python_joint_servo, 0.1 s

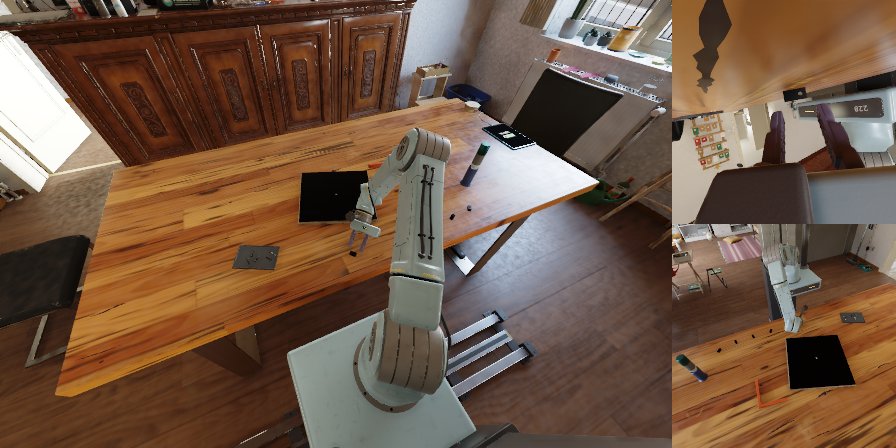R joints 36 64 19 96 -17 85 -1, 448 -90 33, -53 62 -58, -76 -65 0, 33. Torso joints 522. Base. Camera 11 155 745, 59 -25 -77, -39 -92 0
arm.servo_j([0.623, 1.116, 0.327, 1.671, -0.298, 1.485, -0.013])
arm.gripper.move(0.033)
torso.move(0.522)
base.move(0.000, 0.000, 0.000)

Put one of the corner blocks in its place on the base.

arm.servo_j([0.629, 1.139, 0.341, 1.686, -0.295, 1.438, 0.014])
